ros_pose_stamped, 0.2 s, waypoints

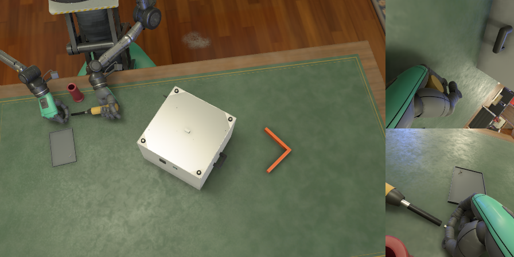R 468 -125 -4, 3 41 -91, 100 -7 0, 0, tips 18 40 106, 19 53 108, 6 44 66, -10 42 59, -22 41 53. L 545 69 70, 99 -1 17, -16 -34 93, 0, tips 36 -63 103, 20 -36 70, 5 -34 70, -9 -33 62, -22 -32 59. Base. Camera 1094 311 1296, -36 5 -93, 14 99 0
right_pose: {position: {x: 0.4685, y: -0.1248, z: -0.0036}, orientation: {x: -0.715, y: -0.666, z: -0.154, w: 0.143}}
right_gripper: {position: 0.0000}
right_thumb: {thumb_x: 0.0183, thumb_y: 0.0404, thumb_z: 0.1063}
right_index: {index_x: 0.0190, index_y: 0.0529, index_z: 0.1076}
right_middle: {middle_x: 0.0065, middle_y: 0.0444, middle_z: 0.0662}
right_ring: {ring_x: -0.0103, ring_y: 0.0418, ring_z: 0.0588}
right_little: {little_x: -0.0219, little_y: 0.0411, little_z: 0.0534}
left_pose: {position: {x: 0.5448, y: 0.0689, z: 0.0696}, orientation: {x: 0.531, y: 0.367, z: 0.624, w: 0.441}}
left_gripper: {position: 0.0000}
left_thumb: {thumb_x: 0.0358, thumb_y: -0.0631, thumb_z: 0.1025}
left_index: {index_x: 0.0197, index_y: -0.0357, index_z: 0.0701}
left_middle: {middle_x: 0.0054, middle_y: -0.0345, middle_z: 0.0695}
left_ring: {ring_x: -0.0092, ring_y: -0.0328, ring_z: 0.0620}
left_little: {little_x: -0.0221, little_y: -0.0319, little_z: 0.0594}
base: {forward: 0.0000, left: 0.0000, turn_left: 0.000}

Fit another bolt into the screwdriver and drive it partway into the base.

right_pose: {position: {x: 0.4685, y: -0.1248, z: -0.0033}, orientation: {x: -0.715, y: -0.666, z: -0.155, w: 0.143}}
right_gripper: {position: 0.0002}
right_thumb: {thumb_x: 0.0184, thumb_y: 0.0431, thumb_z: 0.1051}
right_index: {index_x: 0.0200, index_y: 0.0499, index_z: 0.1058}
right_middle: {middle_x: 0.0064, middle_y: 0.0444, middle_z: 0.0655}
right_ring: {ring_x: -0.0104, ring_y: 0.0418, ring_z: 0.0587}
right_little: {little_x: -0.0207, little_y: 0.0406, little_z: 0.0531}
left_pose: {position: {x: 0.5449, y: 0.0691, z: 0.0685}, orientation: {x: 0.531, y: 0.370, z: 0.621, w: 0.442}}
left_thumb: {thumb_x: 0.0346, thumb_y: -0.0652, thumb_z: 0.1015}
left_index: {index_x: 0.0207, index_y: -0.0436, index_z: 0.0570}
left_middle: {middle_x: 0.0051, middle_y: -0.0444, middle_z: 0.0605}
left_ring: {ring_x: -0.0100, ring_y: -0.0428, ring_z: 0.0574}
left_little: {little_x: -0.0211, little_y: -0.0399, little_z: 0.0484}
